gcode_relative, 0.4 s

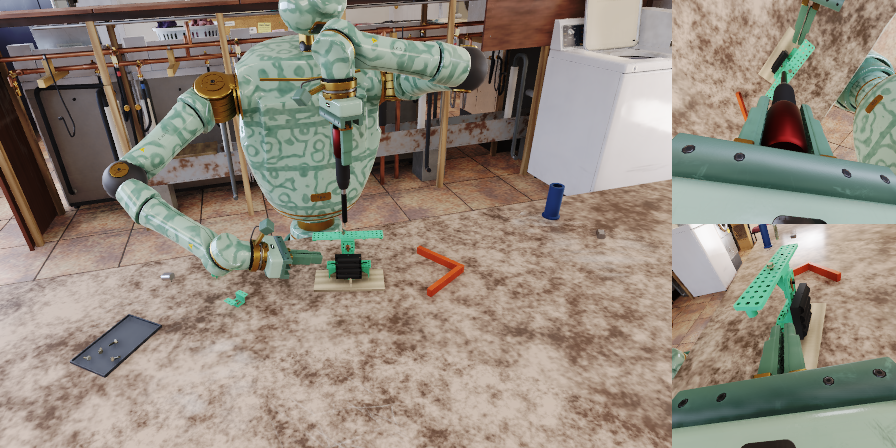R 431 -62 835, -11 95 -28, 99 12 1, 3. L 434 9 1074, 1 1 -100, -98 -18 -1, 35. Base. Camera 1264 -163 1392, -86 16 -49, 21 98 -5

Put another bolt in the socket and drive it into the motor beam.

T1 G91 G1 X-13.1 Y25.8 Z-17.4 A-2.5 B0.0 C2.9 S6.5
T2 G91 G1 X-8.1 Y12.5 Z-20.2 A0.0 B0.0 C0.0 S1.1
